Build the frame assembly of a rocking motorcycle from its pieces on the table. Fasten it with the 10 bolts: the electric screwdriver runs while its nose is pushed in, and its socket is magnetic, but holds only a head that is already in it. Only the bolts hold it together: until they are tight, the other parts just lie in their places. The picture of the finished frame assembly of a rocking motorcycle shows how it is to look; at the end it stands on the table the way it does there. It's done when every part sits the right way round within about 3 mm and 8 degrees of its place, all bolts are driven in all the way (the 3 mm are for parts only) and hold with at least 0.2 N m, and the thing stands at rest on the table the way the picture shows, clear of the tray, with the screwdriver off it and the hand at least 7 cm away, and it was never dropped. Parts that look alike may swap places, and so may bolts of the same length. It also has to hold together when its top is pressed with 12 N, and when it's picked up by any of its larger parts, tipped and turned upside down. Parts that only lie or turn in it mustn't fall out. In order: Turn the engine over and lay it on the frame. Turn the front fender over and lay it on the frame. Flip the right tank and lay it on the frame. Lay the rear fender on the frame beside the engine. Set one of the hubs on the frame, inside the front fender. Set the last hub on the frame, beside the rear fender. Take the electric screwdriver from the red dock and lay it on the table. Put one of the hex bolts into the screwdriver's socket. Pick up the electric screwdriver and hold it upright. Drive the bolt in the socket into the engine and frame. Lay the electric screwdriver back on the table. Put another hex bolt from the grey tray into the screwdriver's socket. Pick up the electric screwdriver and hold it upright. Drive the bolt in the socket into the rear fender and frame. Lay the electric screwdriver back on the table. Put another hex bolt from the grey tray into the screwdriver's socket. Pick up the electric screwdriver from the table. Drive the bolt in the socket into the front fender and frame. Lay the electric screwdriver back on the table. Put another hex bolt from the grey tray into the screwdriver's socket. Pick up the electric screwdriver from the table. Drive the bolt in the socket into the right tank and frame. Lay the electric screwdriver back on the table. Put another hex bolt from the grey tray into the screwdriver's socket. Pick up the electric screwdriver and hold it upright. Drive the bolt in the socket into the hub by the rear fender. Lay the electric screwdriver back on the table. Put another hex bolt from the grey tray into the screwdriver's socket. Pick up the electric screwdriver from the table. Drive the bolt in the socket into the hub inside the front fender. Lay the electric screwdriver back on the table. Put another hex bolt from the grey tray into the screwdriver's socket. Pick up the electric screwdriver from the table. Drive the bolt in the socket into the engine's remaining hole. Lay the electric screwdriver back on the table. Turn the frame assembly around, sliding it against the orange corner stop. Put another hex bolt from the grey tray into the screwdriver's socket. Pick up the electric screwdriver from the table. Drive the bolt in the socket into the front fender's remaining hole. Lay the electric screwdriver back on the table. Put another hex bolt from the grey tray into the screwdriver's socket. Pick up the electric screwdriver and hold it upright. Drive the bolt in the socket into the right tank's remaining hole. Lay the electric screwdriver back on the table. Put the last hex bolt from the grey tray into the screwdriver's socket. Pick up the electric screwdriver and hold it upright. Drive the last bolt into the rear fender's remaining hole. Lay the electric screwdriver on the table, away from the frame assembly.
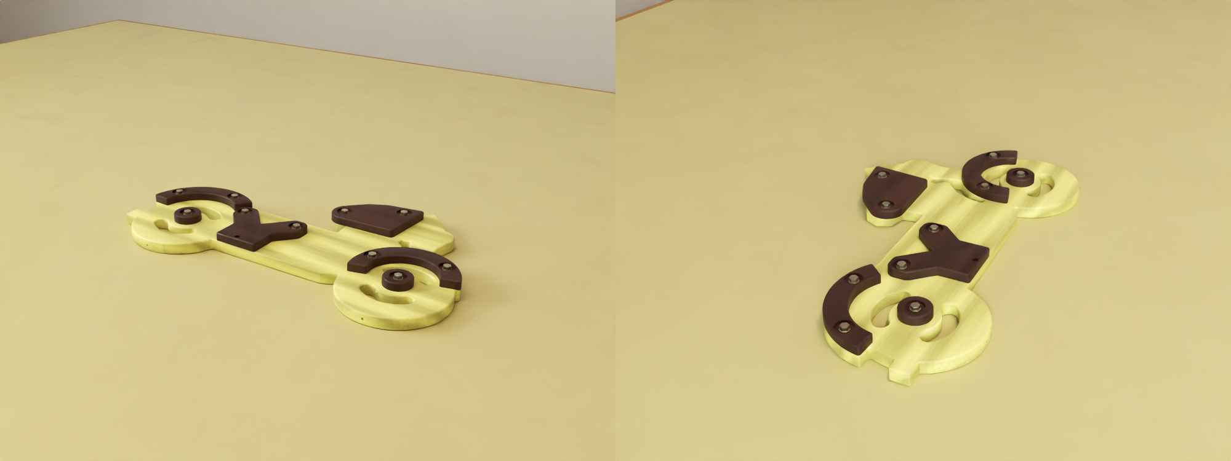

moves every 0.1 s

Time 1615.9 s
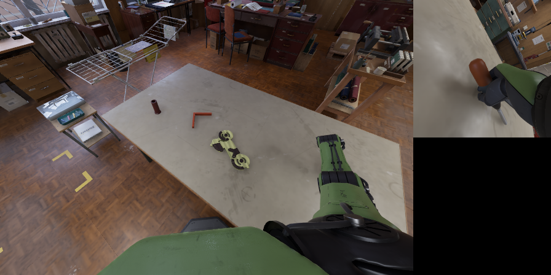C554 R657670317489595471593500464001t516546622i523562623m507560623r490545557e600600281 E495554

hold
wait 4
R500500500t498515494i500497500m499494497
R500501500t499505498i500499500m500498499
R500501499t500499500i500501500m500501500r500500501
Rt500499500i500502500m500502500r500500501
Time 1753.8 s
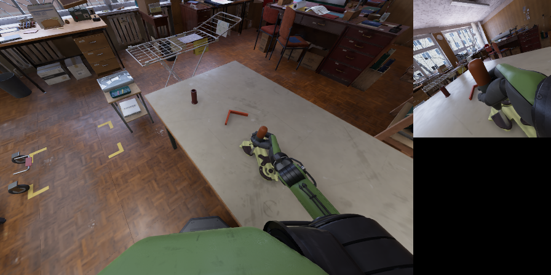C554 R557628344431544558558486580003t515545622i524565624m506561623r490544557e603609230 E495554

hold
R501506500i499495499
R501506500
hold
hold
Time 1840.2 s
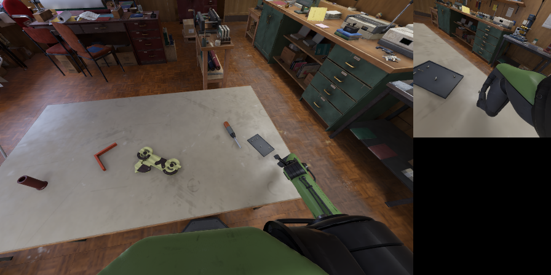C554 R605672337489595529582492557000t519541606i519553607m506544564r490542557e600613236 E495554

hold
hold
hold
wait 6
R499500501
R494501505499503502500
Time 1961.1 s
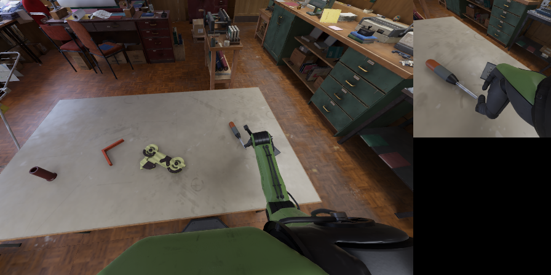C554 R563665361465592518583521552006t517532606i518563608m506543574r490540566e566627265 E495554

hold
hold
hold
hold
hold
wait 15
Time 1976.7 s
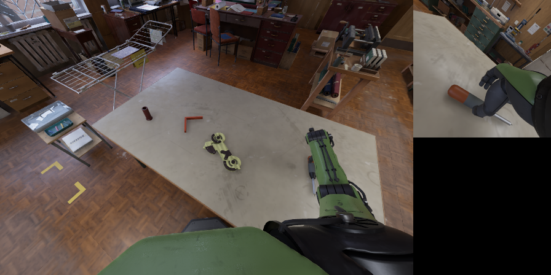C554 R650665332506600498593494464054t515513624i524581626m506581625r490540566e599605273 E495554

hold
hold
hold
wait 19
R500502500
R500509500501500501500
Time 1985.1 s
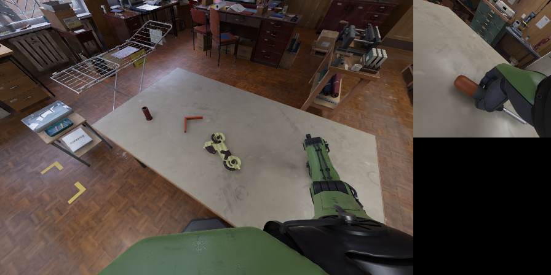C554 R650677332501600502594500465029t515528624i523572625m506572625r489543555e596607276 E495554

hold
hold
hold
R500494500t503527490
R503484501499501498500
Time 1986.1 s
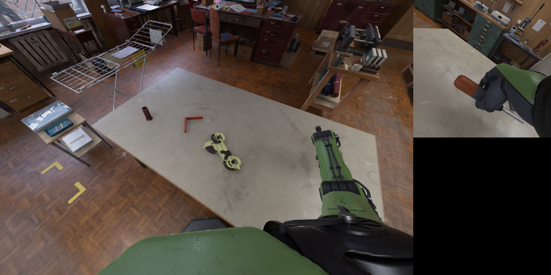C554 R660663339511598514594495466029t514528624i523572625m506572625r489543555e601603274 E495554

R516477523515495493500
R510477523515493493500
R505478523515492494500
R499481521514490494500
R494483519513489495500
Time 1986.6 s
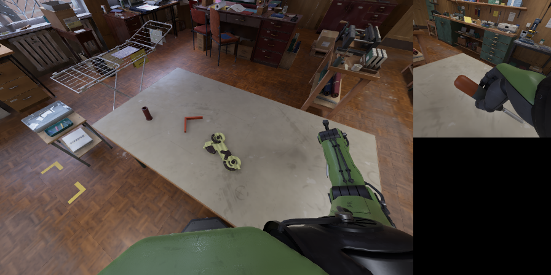C554 R665652352518589541597492476029t514528624i523572625m506572625r489543555e605601270 E495554

R489485515512487495500
R486487512511486495500
R483489508509485496500
R483490506508485496500
R482492503507484497500
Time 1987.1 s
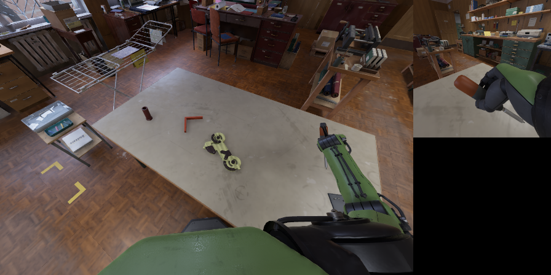C554 R657645358511579560599486500029t514528624i523571625m506572625r489543555e610600259 E495554

R482493501507484498500
R481494498506483499500
R482495497506483500500
R483495496506483501500
R484495495505483503500
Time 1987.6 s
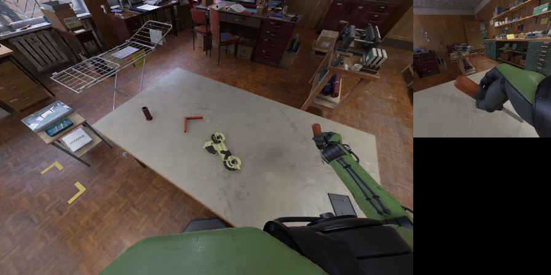C554 R649643358495572569595483524029t514528624i523571625m506572625r489543555e616594248 E495554

R486494494505484504500t504528490
R488494494505484506500
R490493494505485507500
R494492493505486509500t505528490
R496491493506487510500
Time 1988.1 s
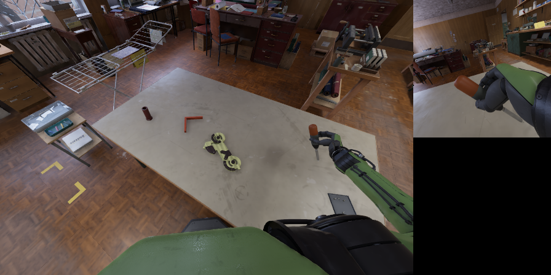C554 R641639355465562570585489551028t514528624i523571625m506572625r489543555e622585244 E495554

R499490492506488511500
R499489492507489512500
R499490493508490513500
R497491493509491513500
R494492493509492513500
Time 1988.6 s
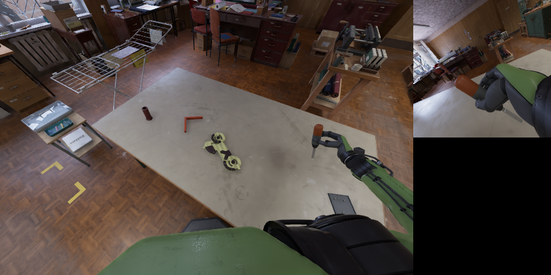C554 R640634351440542568575500566028t514528624i523571625m506572625r489543555e622584244 E495554

R489493492509492513500
R485495490509491513500
R482496488509490512500
R480497485508490512500
R478499482507489512500
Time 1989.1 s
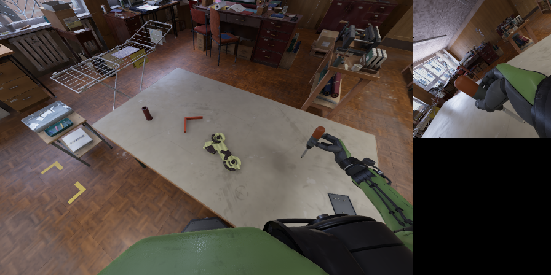C554 R632632345422516561562504578028t514528624i523571625m506572625r489543555e619591245 E495554

R477501478506489513500
R478507476504491512500
R480516475503494511500
R484521478502498509500t506528489
R489519486501501506500
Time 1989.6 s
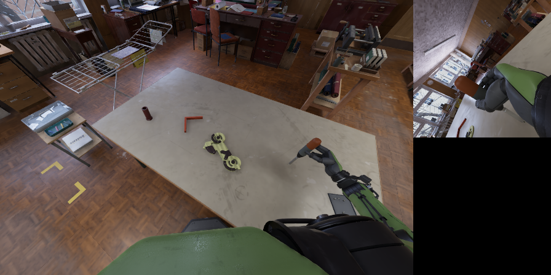C554 R622637333414495551550510586028t514528624i523571625m506572625r489543555e613599242 E495554

R494513493
R497506498
R499501499t505527490i499484496
hold
hold
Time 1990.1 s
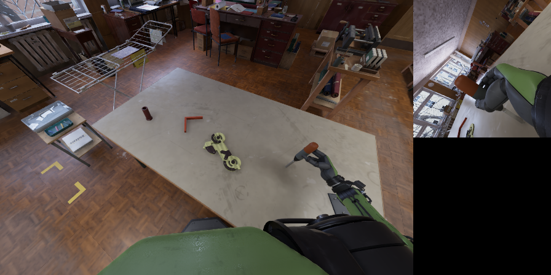C554 R621641331415493552551511585028t515528624i524571625m506572625r489543555e612601241 E495554

hold
hold
hold
hold
hold
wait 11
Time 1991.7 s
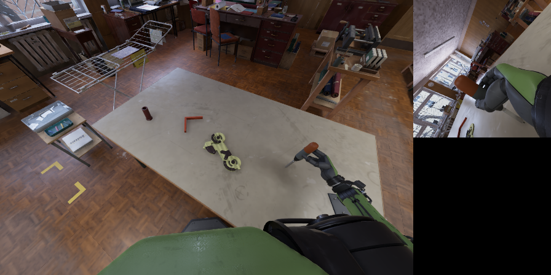C554 R621641331415494552551511585028t515528624i524571625m506572625r489543555e612601241 E495554

hold
hold
hold
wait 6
Rt506528490i498484496
hold
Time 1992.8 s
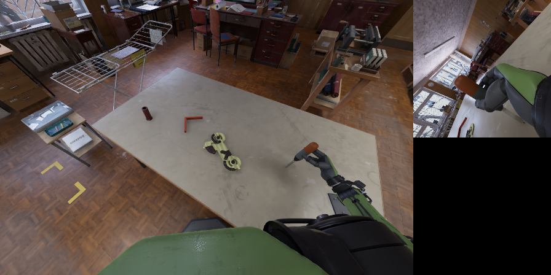C554 R621641331415494552551511585028t515528624i524571625m506572625r489543555e612601241 E495554

R499502500500501500500
R500505500500502499500
R500505500
R500502500500501500500t504525491i498486496m499488496
Rt502512497i499494499m500495499
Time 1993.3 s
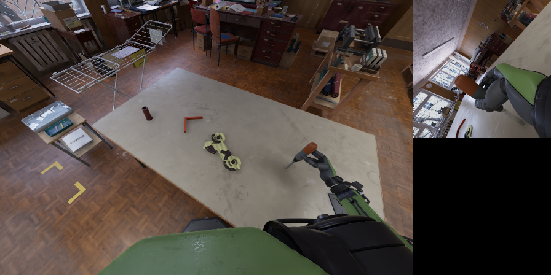C554 R621643331416494554553511584029t516528624i523571625m506571625r489543555e611602241 E495554

Rt500499500i500501500m500501500
Rt500498500i501502500m500502500
Rt500498500i500502500m500502500
Ri500501500
hold
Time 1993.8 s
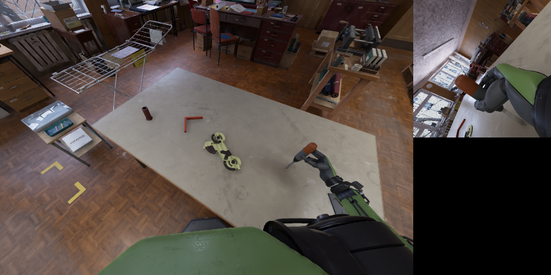C554 R621642332416494554553511584034t515525624i524574625m506574625r489543555e611602241 E495554

hold
hold
R499500500499500498500
R498500501498500496500
R498500501497499495500
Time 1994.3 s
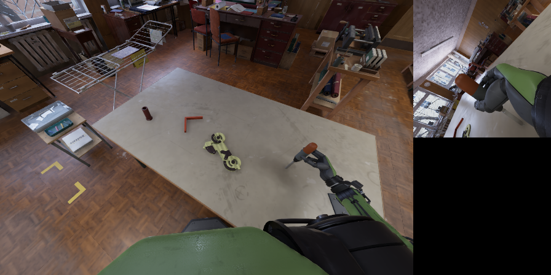C554 R621643332416498553553511584034t515525624i524574625m506574625r489543555e611601241 E495554

R498499501496499495500
R498500501496499495500
R498500502497500495500
R498500502497500495500i500498500
R498500501497499495500t500498500i500497500r500500501
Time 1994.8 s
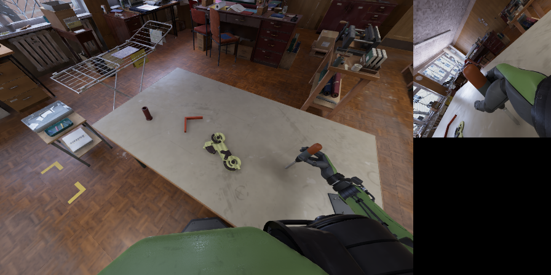C554 R620643333415509552553511584034t516525624i524574625m506574625r489543555e614597238 E495554

R497500501497499495500t500497500m500498500r500499502
R497500501497499495500i500497500m500497500
R497500501497499495500
R498500501497499495500
R498500501497499495500
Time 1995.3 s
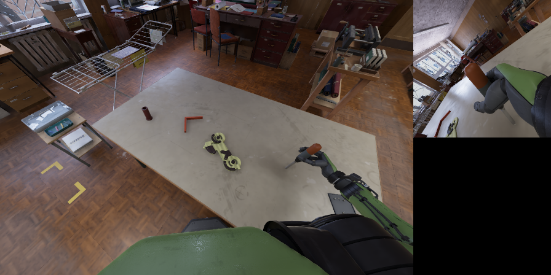C554 R619644333416519550553511584034t515522624i524571625m506571625r489542557e617593237 E495554

R498500501496499495500
R498500501497499495500
R498500502497499495500i500501500
R498501501497499495500r500500499
R498500501497499494500
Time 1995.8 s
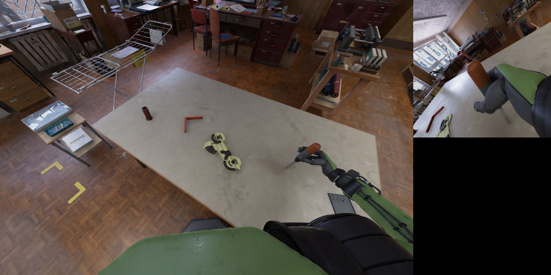C554 R618644333417530548553511584034t515522624i524572625m506571625r489542557e620588236 E495554

R498500501497499495500
R497500501497499495500
R497500501497499495500
R497500501497499495500r500501500
R498500501498499496500
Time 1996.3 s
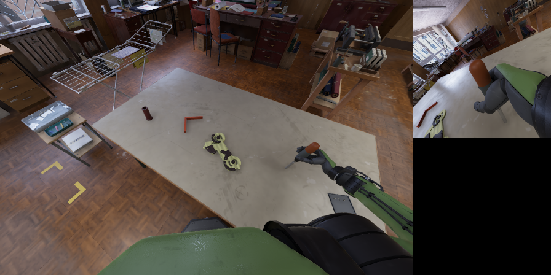C554 R617645334420540545552510585034t515522624i524572626m506571625r489543557e622584237 E495554

R499500500
hold
Rr500499500
Rt500501500m500498500r501498505
Rt500505500m500495500r501497509
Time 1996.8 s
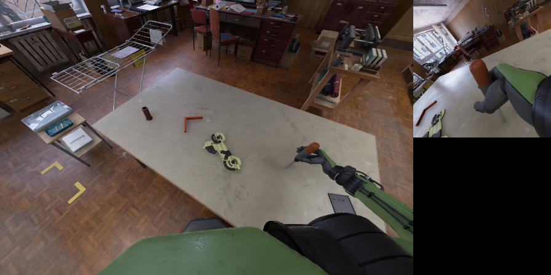C554 R617645334420540544552510585034t515522624i524572626m506571625r490542558e623583237 E495554

Rm500495500
Rt500504500m500495500
Rt500504500m500500499
Rt499504500m500501500
Rt499504500
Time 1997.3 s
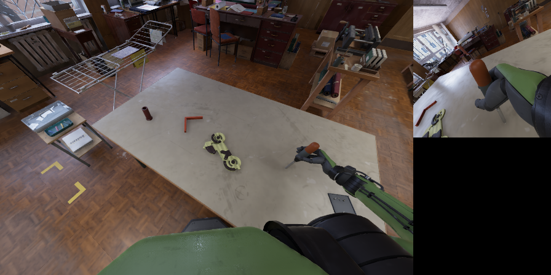C554 R617645334420540544552510585025t515530624i524572626m506569626r490540565e623583237 E495554

Rt500504500
Rt500503500
Rt500504500
hold
Rt500503500
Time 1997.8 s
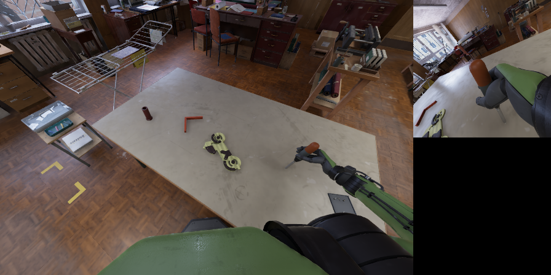C554 R617645334420540544552510585020t515535624i524572626m506569626r490540565e623583237 E495554

Rt500504500
hold
Rt500504500
Rt500503500
Rt500504500
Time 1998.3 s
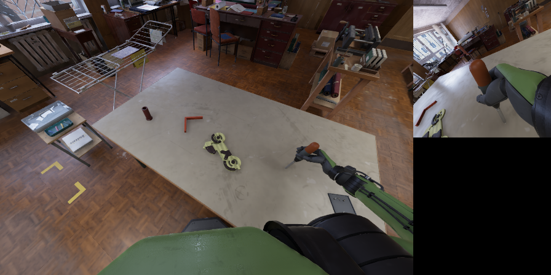C554 R617645334420540544552510585015t515540624i524572626m506569626r490540565e623583237 E495554

Rt500500499i500499500m500498500
Rt501507497i500495499m500494498r500501499
Rt502516493i499490498m499490496r500500498
Rt503525488i498486496m499486494r500500497
Rr500500497
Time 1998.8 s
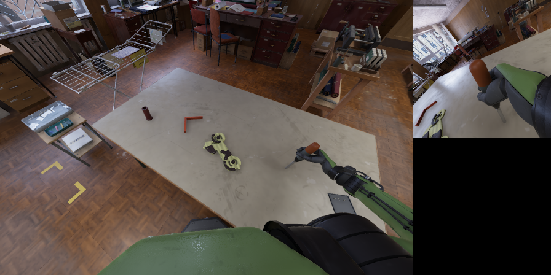C554 R616645334420540544552510585003t516546622i523564623m506565625r490540563e622583237 E495554

Rt502521489i499492498m500487495r500500497
R500497500500499500500i500494499r500500497
R500494500500498500500r500500497
R500490500500496499500t501520490m499490496
R500488500500495499500r500501497
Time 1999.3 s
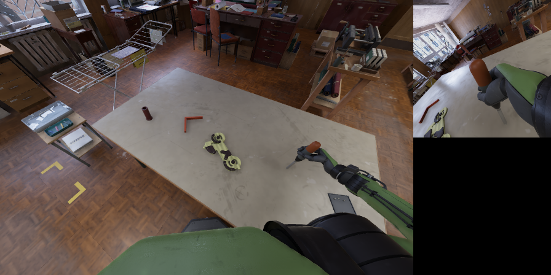C554 R617642334418540541548510587002t517547622i523564623m507563624r490542560e623581237 E495554

R500490500
Rt500520490
Rr500501498
hold
hold
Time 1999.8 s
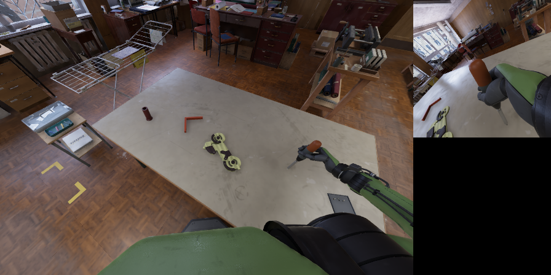C554 R617641333418540540547510588002t517547622i523564623m507562624r490544558e624580238 E495554

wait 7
Rt500520490
hold
hold
hold
hold
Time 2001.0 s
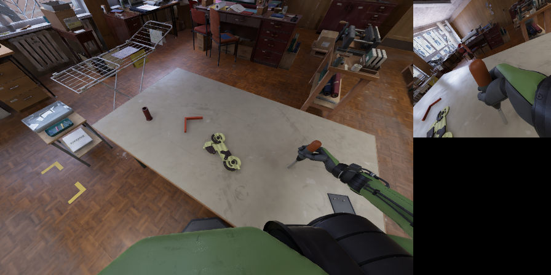C554 R617641333418540540547510588002t516547622i523564623m507562624r490544558e624580238 E495554

Rt499520490
hold
hold
Ri500494499
hold
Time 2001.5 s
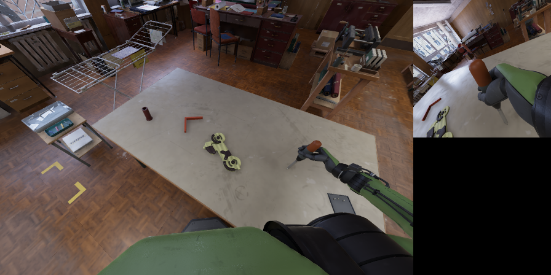C554 R617641333418540540547510588002t516547622i523564624m507562624r490544558e624580238 E495554

hold
hold
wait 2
Ri499495499
hold
hold
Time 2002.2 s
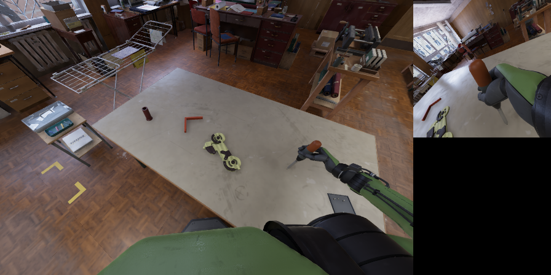C554 R617641333418540540547510588002t516547622i523564624m507562624r490544558e624580238 E495554

Ri500494499
hold
hold
hold
hold
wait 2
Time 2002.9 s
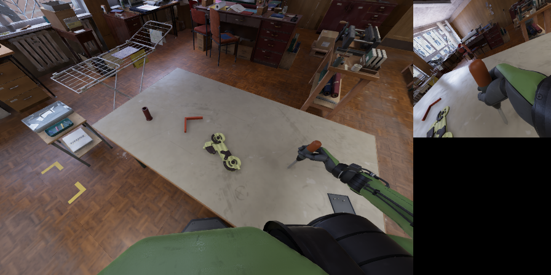C554 R617641333418540540547510588002t516547622i524564624m507562624r490544558e624580238 E495554

hold
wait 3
Rt499520490
hold
hold
hold
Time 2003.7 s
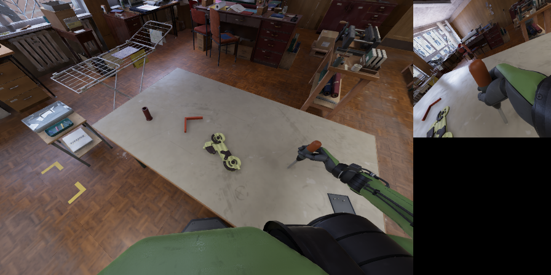C554 R617641333418540540547510588002t516546622i524564624m507562624r490545558e624580238 E495554

hold
Ri499495499
hold
hold
Ri500494499
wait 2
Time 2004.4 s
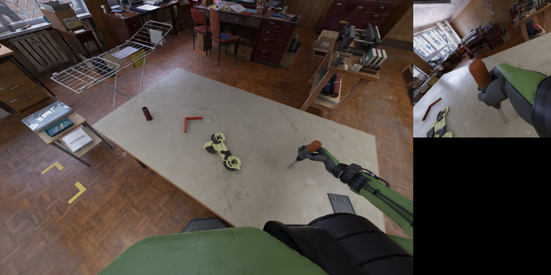C554 R617641333418540540547510588002t516546622i524564624m507562624r490545558e624580238 E495554

hold
hold
hold
hold
hold
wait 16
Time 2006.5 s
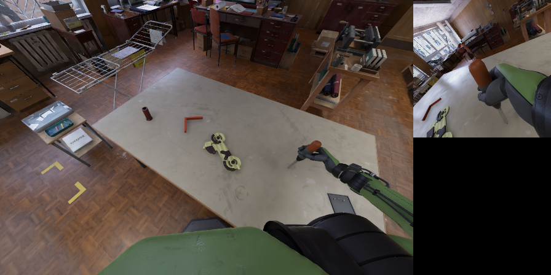C554 R617641333418540540547510588002t516546622i524564624m507562624r490545558e624580238 E495554

hold
hold
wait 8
R497494501500497499500
R493485504499493499500
R482482506500490498500
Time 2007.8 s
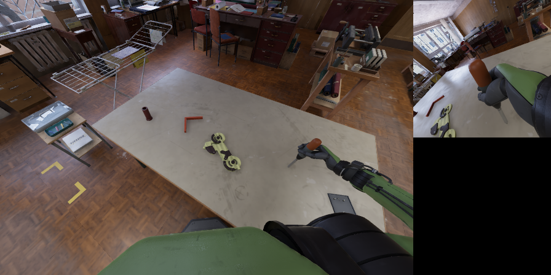C554 R614637334416541534541510590002t516546622i524564624m507562624r490545558e625577240 E495554

R468485506502489496500
R457490504504490495500
R451494503506492494500
R449498501507494493500
R449500500507495492500
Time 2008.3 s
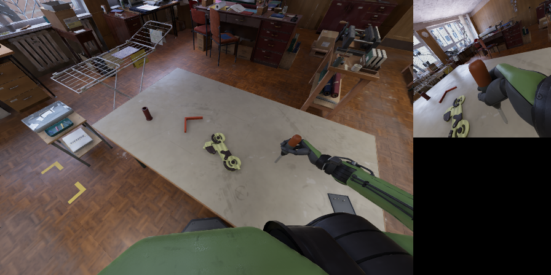C554 R591635335415547525528498596002t515546622i524564624m507562624r490545558e626575240 E495554

R450501499508498491500
R450501499508501491500
R451500498508506492500t500520490
R454500498508509494500
R457500499507512497500
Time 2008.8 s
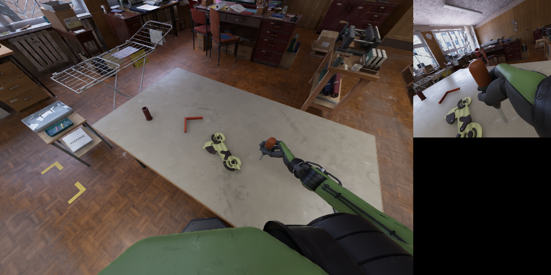C554 R566636335425553539534481592002t515546622i524564624m507562624r490545558e619589231 E495554

R460499501505513501500
R462498503503514504500
R464498505502514505500
R465498506499514506500
R464497508497513506500
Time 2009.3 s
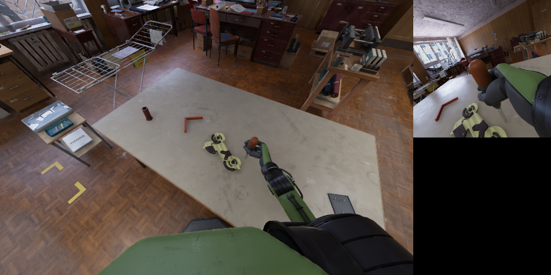C554 R547635338434546559558482579002t515546622i524564624m507562624r490545558e590617221 E495554

R465499508495511505500
R468502508493508504500
R477507505493505503500
R489512502495502501500
R498512499
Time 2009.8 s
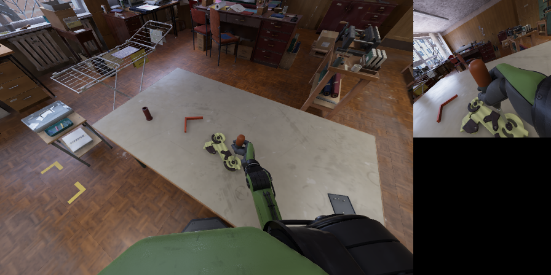C554 R536639341438549561568493573002t515546622i524564624m507562624r490545558e562629222 E495554

R500505499
hold
hold
hold
hold
